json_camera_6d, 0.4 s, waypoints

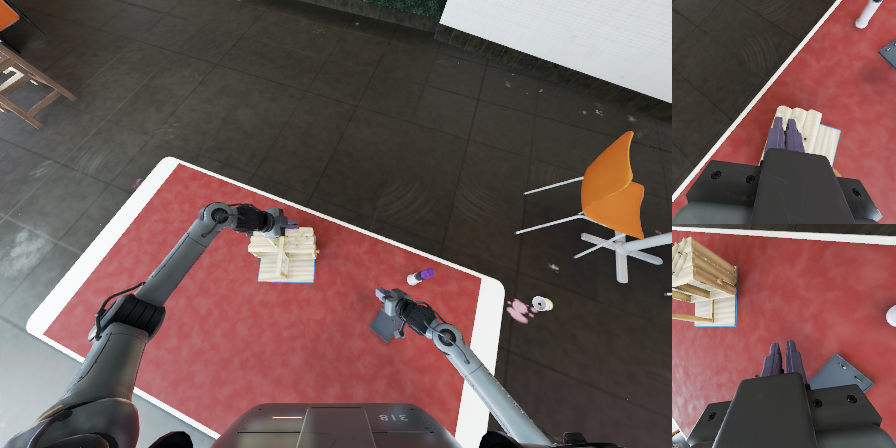R 169 259 845, -39 -11 91, 92 -5 39, 10. L -155 7 833, 54 9 84, 13 97 -19, 6. Base. Head 0 69. Camera 1049, 0 -36 -93
{"right": {"position": [0.169, 0.259, 0.845], "rotation": [-0.002, -0.993, -0.117, 0.921, -0.047, 0.386], "gripper": 0.010}, "left": {"position": [-0.155, 0.007, 0.833], "rotation": [0.832, -0.211, -0.513, 0.128, 0.973, -0.192], "gripper": 0.006}, "base": [0.000, 0.000, 0.000], "head": [-0.001, 1.200]}

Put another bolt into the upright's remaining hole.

{"right": {"position": [0.213, 0.336, 0.880], "rotation": [-0.529, -0.846, -0.072, 0.804, -0.526, 0.279], "gripper": 0.010}, "left": {"position": [-0.201, -0.002, 0.880], "rotation": [0.897, -0.309, -0.315, 0.212, 0.928, -0.307], "gripper": 0.000}, "base": [0.000, 0.000, 0.000], "head": [0.001, 1.199]}
